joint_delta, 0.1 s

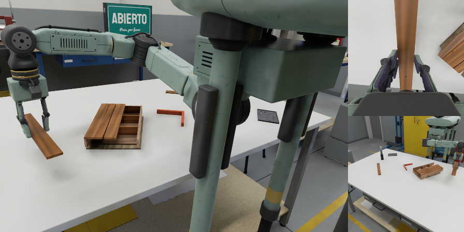R joints 1 104 -83 96 105 -95 89, 565 390 127, 0 0 -100, 14 -99 0, 38. Torso joints 583. Base. Camera -175 423 460, 75 -53 -40, -55 -83 5

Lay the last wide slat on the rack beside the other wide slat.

R502500501502500500500487 B500496500
